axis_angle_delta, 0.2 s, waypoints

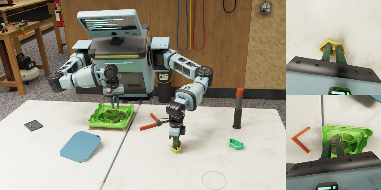R 381 13 148, 0 1 -100, 25 -97 -1, 16. L 559 357 21, 0 0 -100, -99 17 0, 18. Base. Camera 1745 423 868, -89 -16 -42, -15 99 -7

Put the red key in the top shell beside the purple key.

left position: 0.0 0.0 0.0; gripper: 0.3
